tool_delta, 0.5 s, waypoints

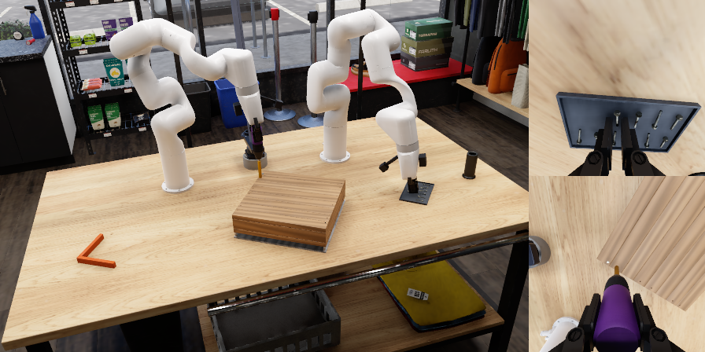R -70 677 1515, 11 99 2, 22 -1 -98, 36. L 479 912 1501, 19 98 -7, 35 0 94, 10. Camera 946, -3 49 87, 100 6 0

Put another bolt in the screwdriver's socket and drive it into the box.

R497500506500499500464 L500500502500501500501
